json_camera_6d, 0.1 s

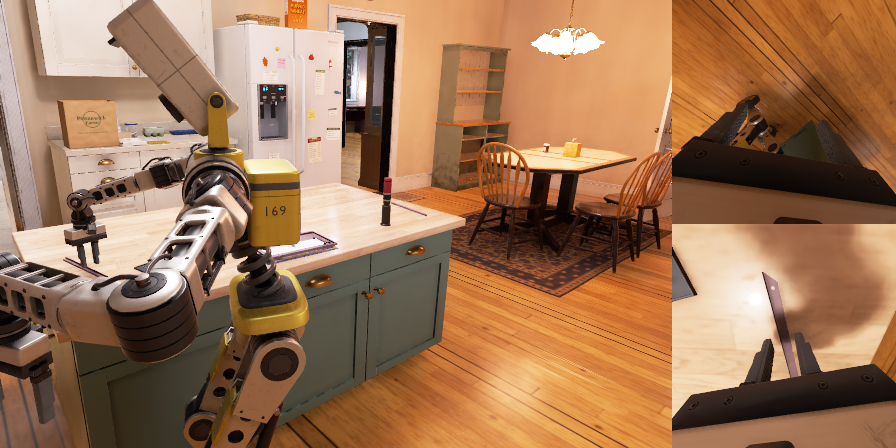R -804 124 1505, -2 95 30, -57 24 -79, 30. L -480 274 700, -3 95 30, -94 -13 31, 97. Base. Camera 620, 2 -95 -30
{"right": {"position": [-0.804, 0.124, 1.505], "rotation": [0.820, 0.183, -0.542, -0.571, 0.236, -0.786], "gripper": 0.030}, "left": {"position": [-0.480, 0.274, 0.700], "rotation": [-0.338, 0.269, -0.902, -0.941, -0.128, 0.315], "gripper": 0.097}, "base": [0.000, 0.000, 0.000]}

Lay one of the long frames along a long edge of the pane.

{"right": {"position": [-0.815, 0.136, 1.517], "rotation": [0.821, 0.188, -0.539, -0.571, 0.237, -0.786], "gripper": 0.030}, "left": {"position": [-0.480, 0.274, 0.700], "rotation": [-0.338, 0.269, -0.902, -0.941, -0.128, 0.315], "gripper": 0.097}, "base": [0.000, 0.000, 0.000]}
